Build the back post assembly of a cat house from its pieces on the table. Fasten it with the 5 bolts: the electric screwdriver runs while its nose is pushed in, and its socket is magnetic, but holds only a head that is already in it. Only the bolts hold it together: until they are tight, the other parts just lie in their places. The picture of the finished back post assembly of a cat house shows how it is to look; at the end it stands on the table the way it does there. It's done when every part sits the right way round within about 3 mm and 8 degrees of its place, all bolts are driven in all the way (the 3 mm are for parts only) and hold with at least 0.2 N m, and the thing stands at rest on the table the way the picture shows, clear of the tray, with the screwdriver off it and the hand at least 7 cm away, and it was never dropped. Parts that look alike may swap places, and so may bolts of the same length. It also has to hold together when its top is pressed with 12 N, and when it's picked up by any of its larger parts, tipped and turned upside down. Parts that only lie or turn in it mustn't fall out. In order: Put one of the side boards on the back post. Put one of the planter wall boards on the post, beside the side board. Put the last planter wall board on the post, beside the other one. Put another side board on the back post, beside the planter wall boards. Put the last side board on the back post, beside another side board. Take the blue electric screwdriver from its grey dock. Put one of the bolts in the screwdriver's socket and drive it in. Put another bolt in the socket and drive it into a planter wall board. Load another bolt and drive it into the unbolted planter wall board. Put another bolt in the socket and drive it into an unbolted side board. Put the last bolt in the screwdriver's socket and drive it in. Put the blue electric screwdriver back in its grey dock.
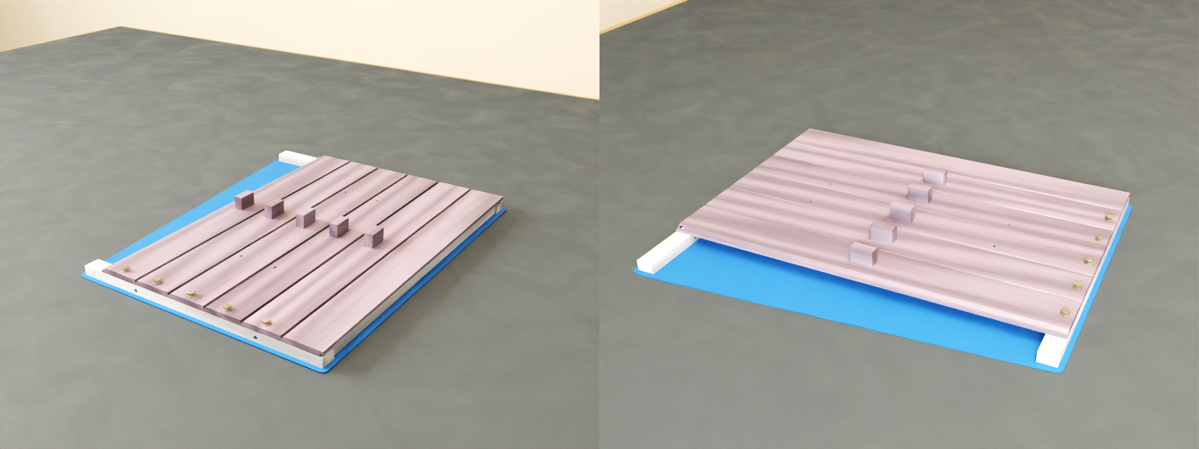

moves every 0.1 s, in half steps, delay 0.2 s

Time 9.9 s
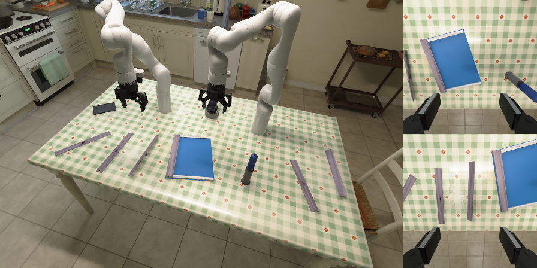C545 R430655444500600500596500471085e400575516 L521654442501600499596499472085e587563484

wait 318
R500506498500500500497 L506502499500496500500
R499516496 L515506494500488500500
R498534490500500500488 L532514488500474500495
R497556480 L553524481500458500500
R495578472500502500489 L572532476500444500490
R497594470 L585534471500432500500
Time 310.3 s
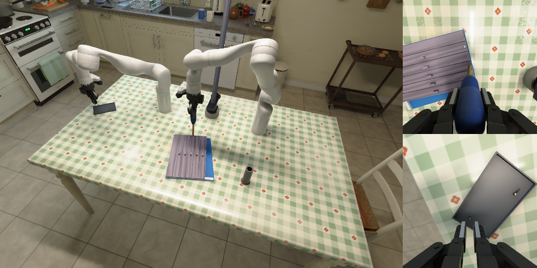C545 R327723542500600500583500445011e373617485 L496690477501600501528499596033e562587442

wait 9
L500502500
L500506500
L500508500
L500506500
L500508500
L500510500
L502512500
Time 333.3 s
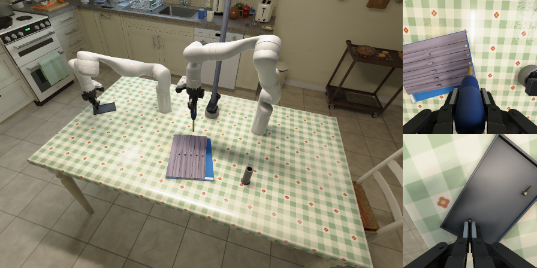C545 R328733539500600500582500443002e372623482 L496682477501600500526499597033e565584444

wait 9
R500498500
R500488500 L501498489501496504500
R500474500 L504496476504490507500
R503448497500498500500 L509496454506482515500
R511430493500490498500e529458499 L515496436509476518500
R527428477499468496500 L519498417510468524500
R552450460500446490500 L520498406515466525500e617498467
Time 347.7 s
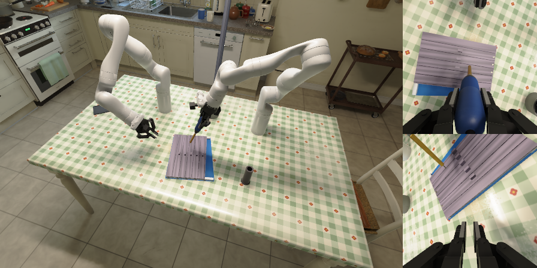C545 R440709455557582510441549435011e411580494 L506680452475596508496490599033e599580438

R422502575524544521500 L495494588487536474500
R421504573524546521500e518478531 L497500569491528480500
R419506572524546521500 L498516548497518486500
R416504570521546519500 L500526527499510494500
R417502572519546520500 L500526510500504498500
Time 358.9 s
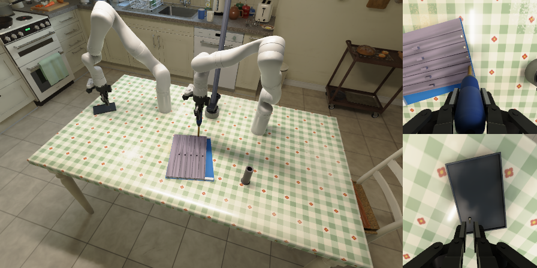C545 R347723539500600500480500598011e390581517 L504693477500600500529500596033e569584442

L502512500
hold
hold
hold
hold
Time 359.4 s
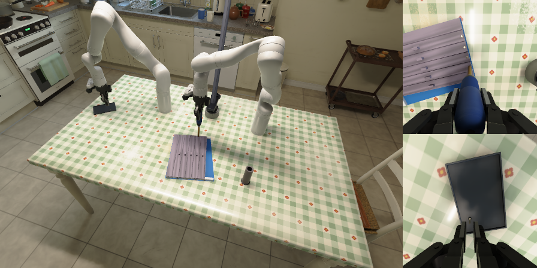C545 R347723539500600500480500598011e390581517 L504694477500600500528500596033e569584442

hold
hold
hold
hold
hold
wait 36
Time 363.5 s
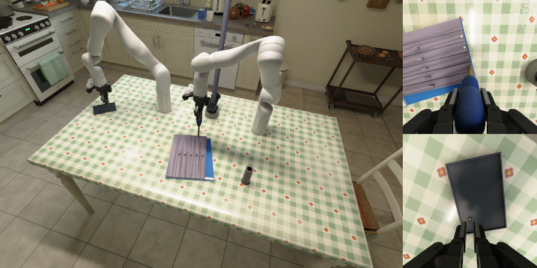C545 R347723539500600500480500598011e390581517 L504694477500600500529500596033e568584442

hold
hold
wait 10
R500502500 L502510500
R500510500 L502502500500498500500
R500520500 L502496501500496500500
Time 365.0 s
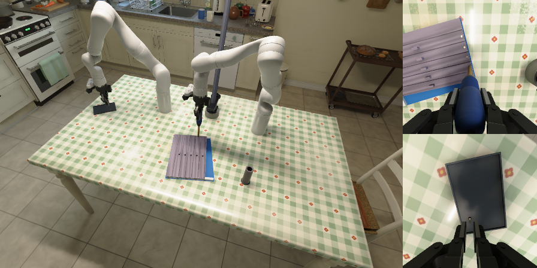C545 R347723539500600500480500598011e390581517 L504694477500600500529500596033e568584442

R500530500500502500500 L502492500500496500500
R498534500 L502490500
R500528500 L502474500501498498500
R500520502 L500458500
R498514500 L500454500
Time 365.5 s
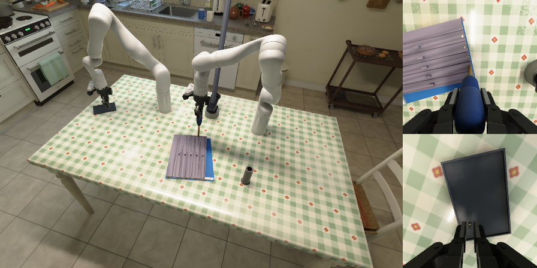C545 R347729539500600500480500598011e385584517 L505692477500600501526500596033e570583443

R500514500 L500460500
R500510500 L500470502
R500510502 L500480500
R500506500 Le503500497
hold
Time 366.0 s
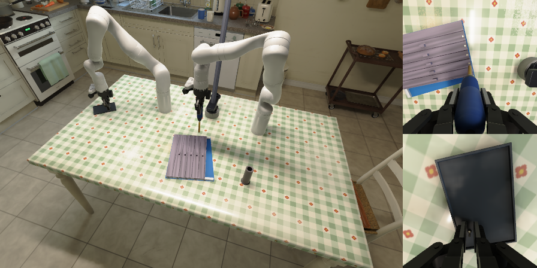C545 R347733539500600500480500598011e382586518 L505682477501600501526499597033e573580445

hold
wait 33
R500502500500500500495
R500502500500500500495
R500502500500500500495
hold
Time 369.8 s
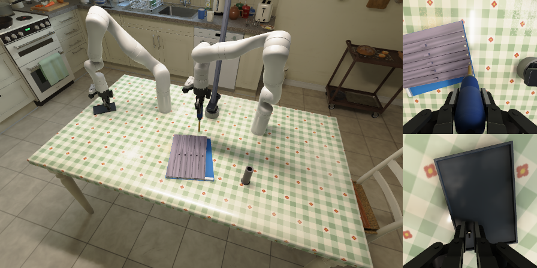C545 R347733540500600500480501598011e382586518 L505682477501600501526499597033e573580445

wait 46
R500502500
R501500504
R500498508
R500500510
R500500506500500500505
hold
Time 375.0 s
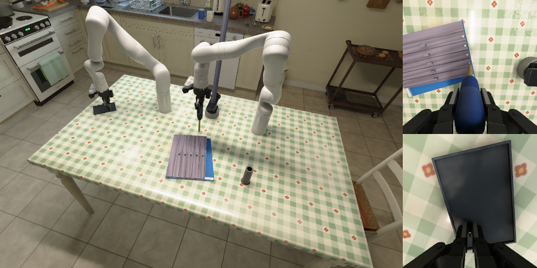C545 R347733541500600500480500598006e382586519 L505682477501600501526499597033e573580445

R500500502
hold
R502500501
R507500502
R513498503
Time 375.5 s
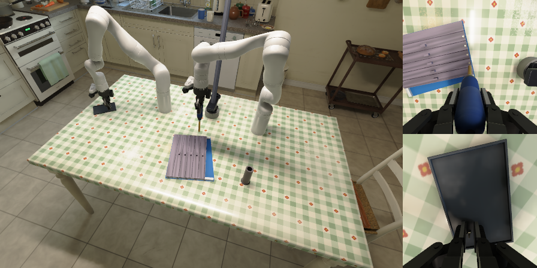C545 R347733541500600500480500598012e382586519 L505682477501600501526499597033e573580445

R517498504
R517500504
R516504504
R513504503e501500498
hold
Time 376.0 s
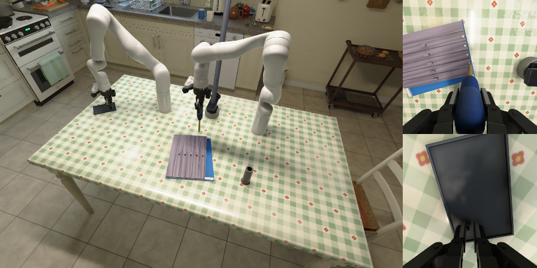C545 R351733542500600500480500598011e383584521 L505682477501600501526499597033e573580445

hold
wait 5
R502502500
R502500500
hold
R502500501
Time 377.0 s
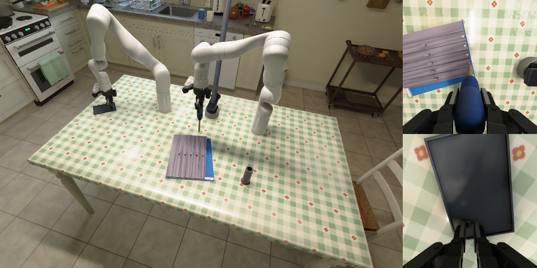C545 R352733543500600500480500598012e383584520 L505682477501600501526499597033e573580445

hold
R502502501
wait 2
R500502500500500500494
R500502500500500500494
R500502500500500500494
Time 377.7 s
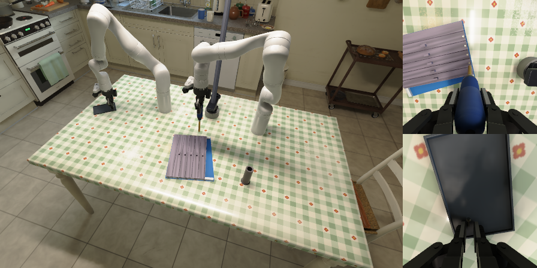C545 R352733543500600500480500598011e383584521 L505682477501600501526499597033e573580445

R500502500500500500494
hold
hold
hold
hold
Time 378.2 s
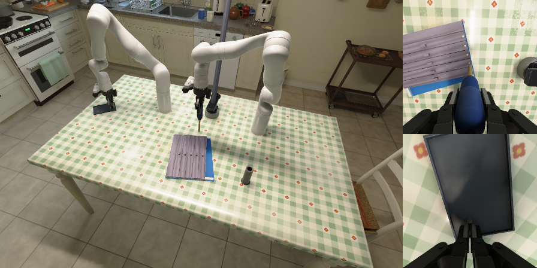C545 R352733543500600500480500598002e383584521 L505682477501600501526499597033e573580445

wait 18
R500500500 L500498498500500502500
R500490498 L501498489501500504500
R501474498 L504498476502498508500
R503444495500498500500 L507498453503498514500
R510426489500494498500 L510498432507498521500e584502465
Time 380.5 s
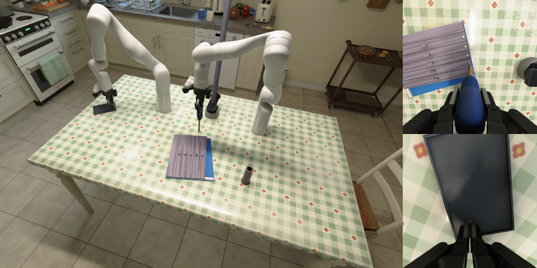C545 R352732543500600499480501598002e385583520 L505682476499600501526499597033e577580444

R530430470501478496500 L513498412508496525500
R555450449501462489500 L513498404509496529500e615524447
R572472433501452487500 L514496400509496529500
R580490424501446485500 L516496397511496528500
R584500423499444486500 L512496400511496528500
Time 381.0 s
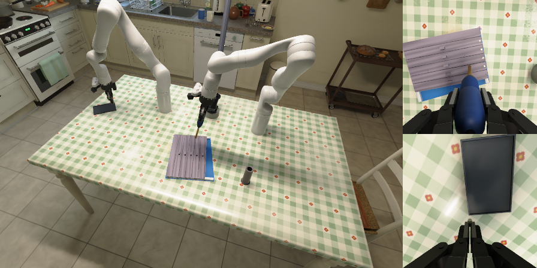C545 R360717535504600500462502593002e404573517 L508682456478597507524499597033e603584432

R584500423497444486500 L512498400509496529500
R578498425493446487500 L512498408509496527500e592574448
R578498423492446485500 L513498419508496525500
R575498422492446485500 L510498434507498519500
R577500421490446484500 L508498449506498515500
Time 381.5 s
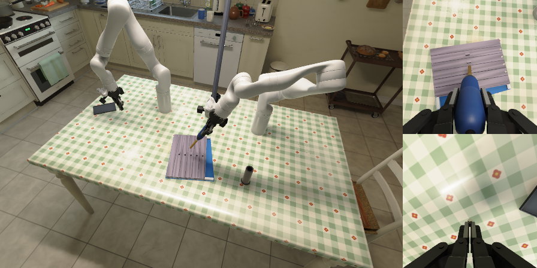C545 R381716514515599502423510563002e413571514 L511681430454588514521495598033e628601419

R580500422488446484500 L504498466504498509500
R584502425488448484500 L503498479501498506500
R584502425486448485500e512506474 L501498489
R585502425485448483500 L501498496500500502500
R585500425484448483500
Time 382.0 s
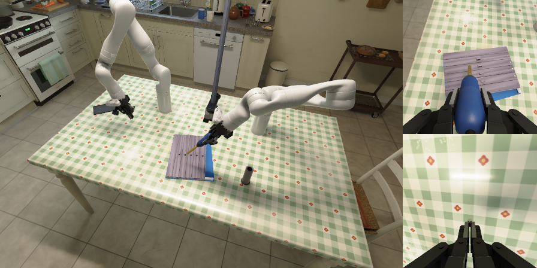C545 R403716493526596505405525518002e417571509 L513681420446582516520494598033e636609416

R585500425484448483500
R582500422482450484500
R579500421481450482500
R579502421479450483500
R580502422477450483500
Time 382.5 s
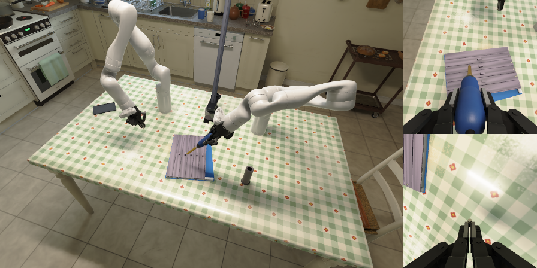C545 R426716473537593507413537468002e418575501 L513681420445582517520494598033e636610415

R580502424477452483500
R576502425475452482500
R578502425475452482500
R580500424473454482500
R582500424473454482500
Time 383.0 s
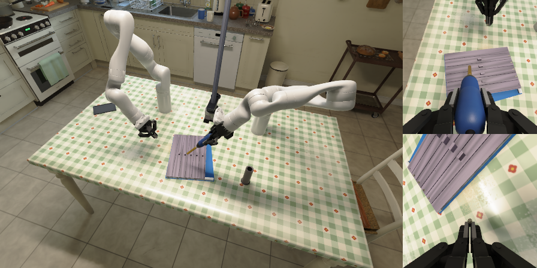C545 R447717454547588508443538427002e414582490 L513681420445582517520494598033e636610415

R581500426473454482500e496540450
R578500431473458484500
R573502438476464485500
R566502451481476488500
R557502465488486493500
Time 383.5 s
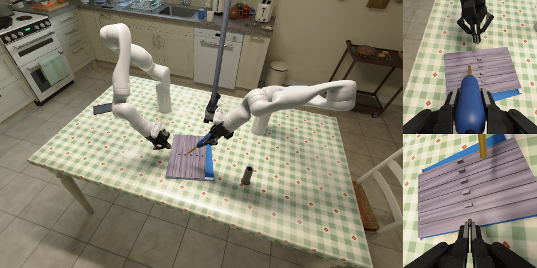C545 R469716435556582510484523404002e414592477 L513681420445582517520494598033e636610415

R551500475493494496500
R547502482
R534500487500500500500
R525500492
R513500493
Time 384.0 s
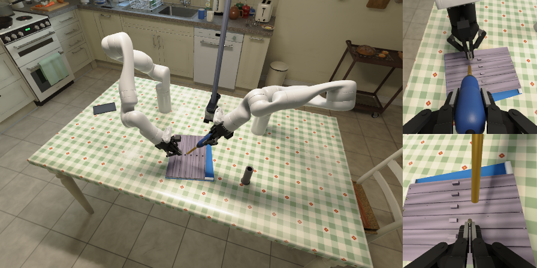C545 R483717428560580510495516401002e418596471 L513681420445582517520494598033e636610415

R509502496
R504500499
hold
hold
hold
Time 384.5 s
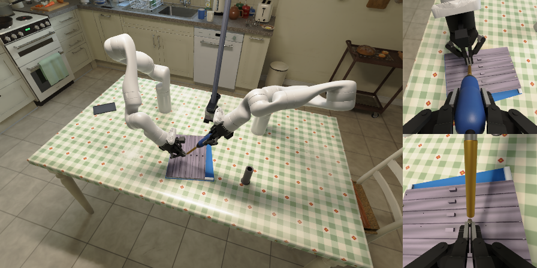C545 R486717427559580510495516401002e419596470 L513681420445582517520494598033e636610415

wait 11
R502498500498502500500
R506498499496508501500
R508496498494508501500
hold
R501496498498502500500
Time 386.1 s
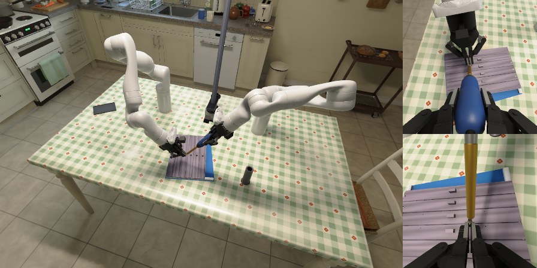C545 R487716426559580506491514401002e419595472 L513681420445582517520494598033e636610415

hold
R502496500
R502496500
R502496500502498500500
R501496498504494499500
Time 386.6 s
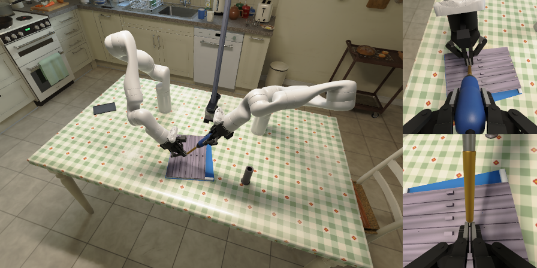C545 R487715426559581505490513401002e420594473 L513681420445582517520494598033e636610415

R504498499506492499500
R501498498506492499500
R502500500505492497500
R500500498505490497500
R500500500506492499500
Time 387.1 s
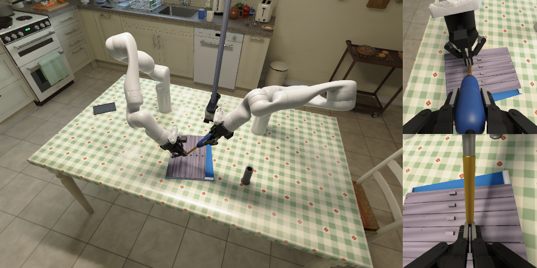C545 R487715426559580511495517402002e421597470 L513681420445582517520494598033e636610415

hold
R500500500
hold
hold
hold
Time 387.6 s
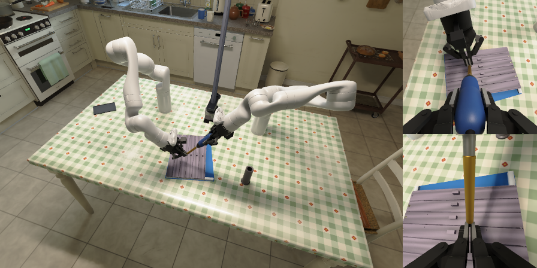C545 R487715426559579516500520402002e421599468 L513681420445582517520494598033e636610415

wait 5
R500500500500500500514
R500500500500500500505
hold
hold
hold
R496496499
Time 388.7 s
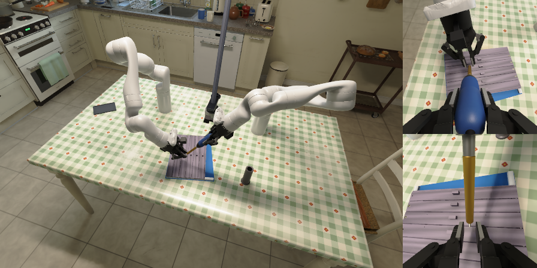C545 R487715426559579516500520402011e421599468 L513681420445582517520494598033e636610415

R491486496
R474470496
R457456500499500502505
R435458510499502511500 L502498508500500498500
R420468526499504519503e509446553 L501498520499500494500
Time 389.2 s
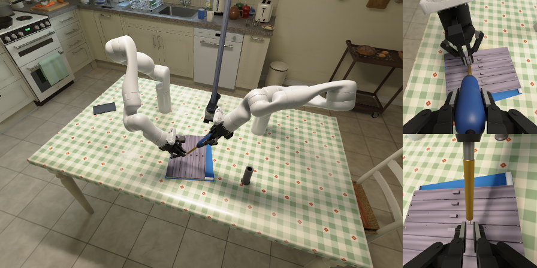C545 R484711425559579516500520402011e419595471 L513681420445582517520494598033e636610415

R409480539500508525500 L500496543495502489500
R408484544499508527500 L500494566491504482500
R409486547499508529500 L499494589489504474500e431418546
R405486548497508530503 L499494603488504470500
R405484548497508530500 L498496610488506470500
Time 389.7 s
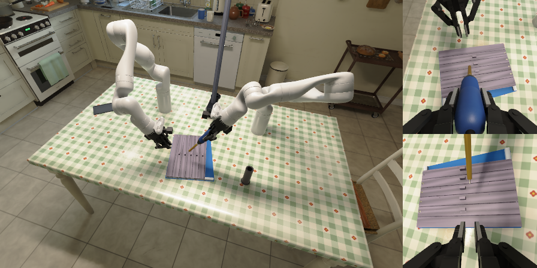C545 R462704433544589511491517402014e422581487 L513680430455588514521495598033e626597422

R405486548497508530504 L498494610488506470500
R409488547497510528500 L498494608490506469500
R408486544495510528500 L496492610490506469500e391458558
R411486541495508528500 L498494601491506471500
R419486539496508526500 L499494587492504475500
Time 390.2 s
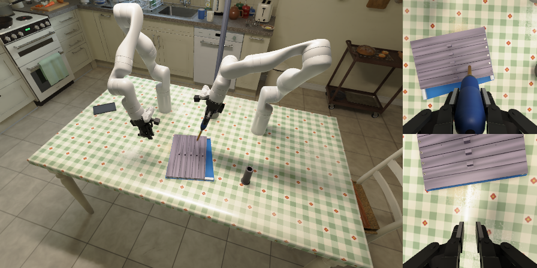C545 R438701446521598505479510403018e427571504 L513680459482598506525498597033e599579439

R433490535497506521500 L499504564495504481500
R445492528498504517505 L498518542497504488500
R459494518497504513500 L499526521
R472494511498502509500 L502522508
R485496508499500504496 L502516501500500500500
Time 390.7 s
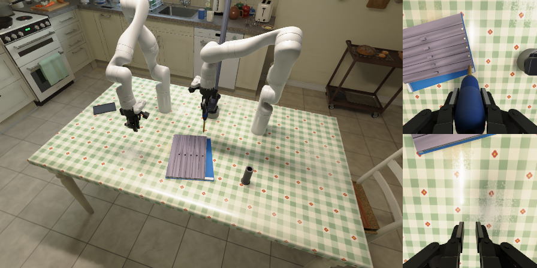C545 R419698455503600501472502404021e430567514 L512682477500600501529499596033e581577446

R495500503500500502500 L502512500
L500508500
L500508500
hold
hold
